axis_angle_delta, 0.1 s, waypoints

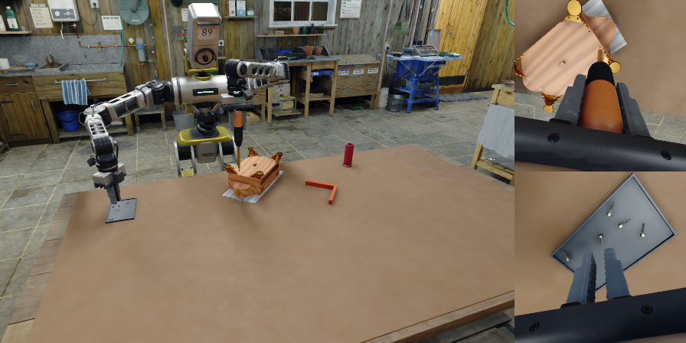R 511 -405 816, 1 0 -100, -85 52 0, 12. L 501 60 1040, 0 0 -100, 0 -100 0, 33. Base. Camera 1610 -195 1407, -86 25 -44, 29 96 0

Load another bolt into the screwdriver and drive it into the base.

right position: -0.2 0.2 -1.0; rotation: 0.07 -0.28 0.96 0.2; gripper: 1.5
left position: 0.1 0.0 -0.4; rotation: -0.60 -0.79 -0.09 0.1; gripper: 0.0
base: 0.0 0.0 0.0
